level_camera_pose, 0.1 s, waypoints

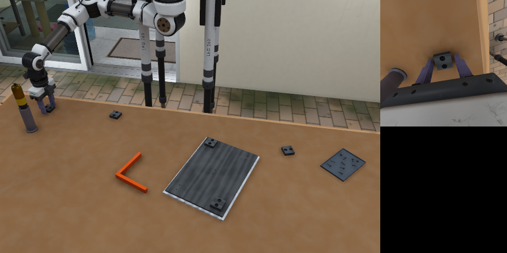R -611 897 1192, 0 100 0, 32 0 95, 52. Base. Camera 1671, 1 64 77, 100 -1 0
R347724548500600500532500595052 B500500500

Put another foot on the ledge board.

R347724548500600500532500595013
